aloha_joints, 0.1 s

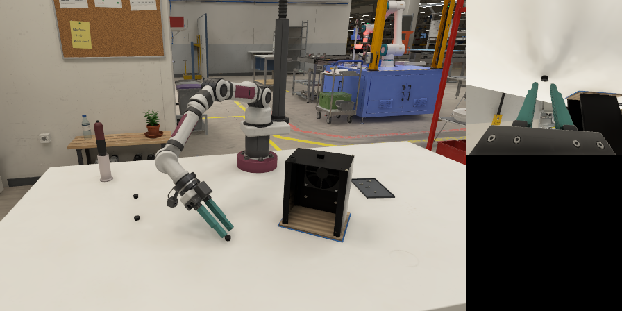R joints 44 72 59 32 78 -147, 495 -224 31, 48 57 -67, -77 64 0, 25. Camera 1206 -345 497, -92 19 -34, 20 98 -1
[0.765, 1.255, 1.035, 0.565, 1.364, -2.568, 0.31]

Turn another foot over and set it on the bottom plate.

[0.765, 1.264, 1.030, 0.567, 1.360, -2.569, 0.31]
